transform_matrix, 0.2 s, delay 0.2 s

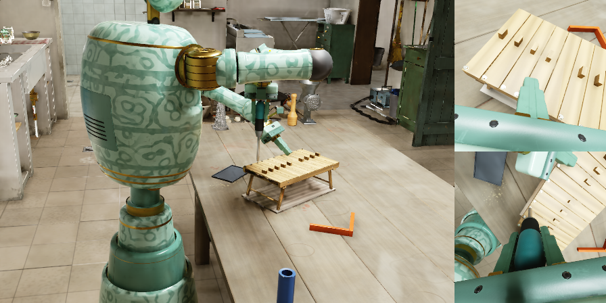R 386 -138 1041, 0 0 -100, 71 -71 0, 31. L 530 -154 890, 21 -74 -64, -97 -26 -1, 0. Base. Camera -816 -1275 1507, 64 69 -34, 74 -67 2
right matrix: 0.707 0.707 0.005 0.386 0.707 -0.707 0.002 -0.138 0.005 0.002 -1.000 1.041; gripper: 0.031
left matrix: 0.163 -0.965 0.206 0.530 -0.616 -0.262 -0.743 -0.154 0.771 -0.006 -0.637 0.890; gripper: 0.000
base: 0.000 0.000 0.000

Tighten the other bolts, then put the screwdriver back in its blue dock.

right matrix: 0.707 0.707 0.005 0.387 0.707 -0.707 0.002 -0.138 0.005 0.002 -1.000 1.041; gripper: 0.000
left matrix: 0.164 -0.965 0.204 0.529 -0.621 -0.262 -0.739 -0.153 0.767 -0.005 -0.642 0.887; gripper: 0.002
